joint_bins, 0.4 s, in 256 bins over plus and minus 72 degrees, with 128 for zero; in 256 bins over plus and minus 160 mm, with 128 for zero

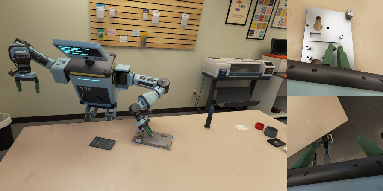R joints 9 128 36 117 125 -82 43, 415 -311 291, 0 0 -100, 0 -100 0, 110. L joints 114 83 -112 128 -148 91 -52, 409 514 47, 30 63 -72, 93 -35 8, 12. Torso joints 361. Base. Camera 1389 478 731, -92 -3 -38, -7 100 7

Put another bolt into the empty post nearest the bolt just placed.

128 128 128 128 128 128 128 255 131 129 131 130 133 131 125 29 128 128 128 128
